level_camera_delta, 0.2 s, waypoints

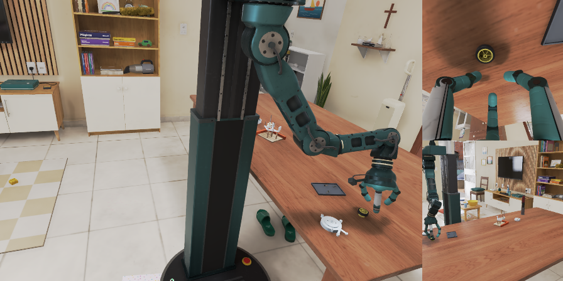R 641 573 762, 30 95 8, 49 -23 84, 48, tips 0 -32 152, 28 16 152, -28 16 152. Base. Camera 627, 3 44 90, 100 -8 0

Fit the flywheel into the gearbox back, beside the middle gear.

R479506498491476515500t500500500i500500500m499500500 B500500500
